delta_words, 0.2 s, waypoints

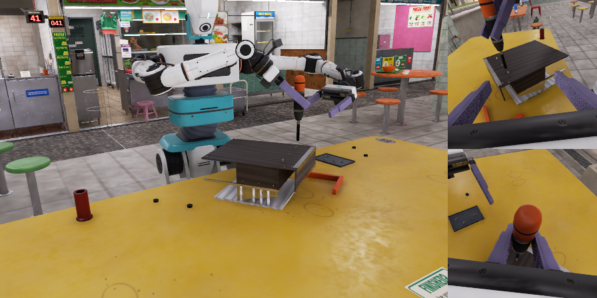R 256 206 1173, 73 68 -3, -5 0 -100, 34. L 334 262 1322, -74 36 -56, -60 0 80, 128. Base. Camera 500, -1 29 96, 100 4 0

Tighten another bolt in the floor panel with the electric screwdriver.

R up 1 close 34 L right 0
